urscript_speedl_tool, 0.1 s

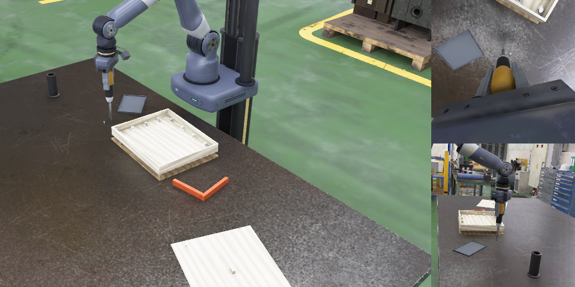R -353 899 1798, 0 100 0, -18 0 -98, 36. Base. Camera 1062, 3 54 84, 100 -5 0

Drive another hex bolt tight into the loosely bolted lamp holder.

speedl(in_tool([-0.001, 0.001, -0.019, 0.00, 0.00, 0.00]), a=5)
rq_move(255)
set_base([0.000, 0.000, 0.00])
